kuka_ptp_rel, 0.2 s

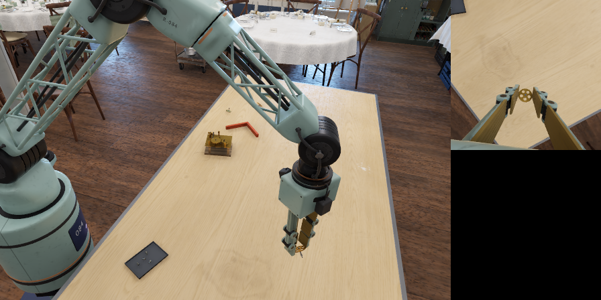R joints 18 41 91 0 46 -134, 842 -262 171, 3 -2 -100, 90 44 2, 39. Torso joints 57. Base. Camera 575 -758 867, 9 80 -59, 99 -10 2

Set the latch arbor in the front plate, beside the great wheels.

PTP_REL {A1 -1.92, A2 -0.85, A3 1.91, A4 2.75, A5 0.93, A6 1.42}
GRIP(0.0)
